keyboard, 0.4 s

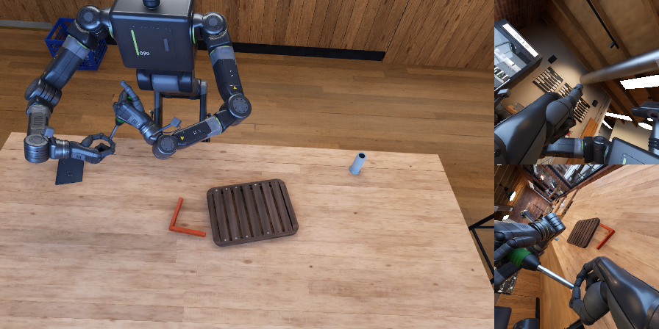R -417 903 780, 56 16 81, 73 37 -57, 0, tips 19 40 106, 20 53 107, 6 45 63, -10 43 56, -22 41 51. L -337 724 845, -29 -21 93, 71 60 36, 0, tips 65 -95 79, 22 -34 67, 5 -31 64, -11 -27 59, -28 -39 73. Base. Camera 1881, 4 79 61, 100 -6 0

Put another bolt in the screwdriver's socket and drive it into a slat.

R> d2 r1 w1 i2 q3
